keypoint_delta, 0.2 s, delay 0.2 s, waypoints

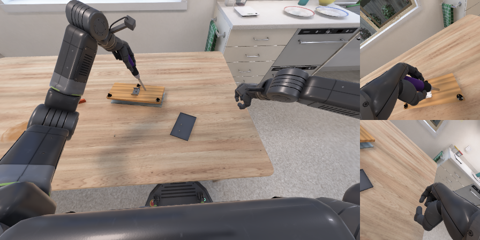R 261 418 350, 0 100 0, -6 0 100, 2, tips 18 34 107, 18 60 108, 7 43 74, -10 40 66, -21 39 60. L -215 332 494, 14 99 -4, 13 -6 -99, 23, tips 15 -28 124, 24 -65 125, 7 -66 124, -10 -43 56, -22 -42 51. Base. Head -3 53. Camera 560, 0 84 53, 100 0 0

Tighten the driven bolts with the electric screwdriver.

R500500500500500495500500504t500501500i499501500m500500499r500500500l500500501 L512503538448504519447499486t502478493i498510497m500510496r500501500l501500500 B500500500
